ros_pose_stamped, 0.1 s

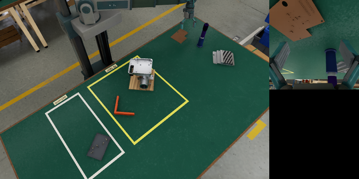R 488 623 72, 28 -22 -94, 42 91 -9, 95. Base. Camera 1283 -489 1185, -45 31 -84, 62 78 -5
pose: {position: {x: 0.4880, y: 0.6234, z: 0.0716}, orientation: {x: 0.203, y: 0.963, z: -0.078, w: 0.160}}
gripper: {position: 0.0954}
base: {forward: 0.0000, left: 0.0000, turn_left: 0.000}

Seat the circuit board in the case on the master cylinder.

pose: {position: {x: 0.4809, y: 0.6223, z: 0.0707}, orientation: {x: 0.297, y: 0.944, z: -0.048, w: 0.133}}
base: {forward: 0.0000, left: 0.0002, turn_left: 0.000}
